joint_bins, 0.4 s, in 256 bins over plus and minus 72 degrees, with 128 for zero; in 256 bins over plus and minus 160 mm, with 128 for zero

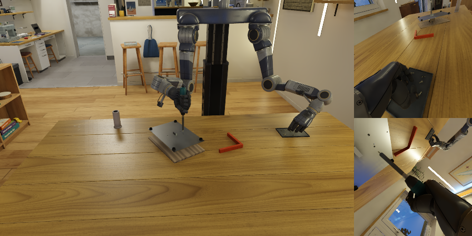R joints 24 15 8 92 -110 79 13, 569 -265 226, 99 7 -11, -10 97 -24, 0, tips 35 63 103, 20 37 69, 6 36 69, -9 31 66, -21 29 64. L joints 36 30 4 55 38 -103 -76, 427 326 19, -29 -27 -92, -67 74 -1, 2, tips 17 -34 107, 18 -60 108, 6 -43 74, -10 -40 66, -21 -39 60. Torso joints 619. Base. Camera 1568 -333 677, -90 3 -44, 4 100 -2

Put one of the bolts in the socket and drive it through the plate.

128 128 128 128 128 128 129 0 128 128 128 128 128 128 128 128 128 127 128 129 128 128 128 128 128 128 128 128 128 128 5 128 128 128 128 128 128 128 128 128 128 128 128 128 128 128 128 128 128 128
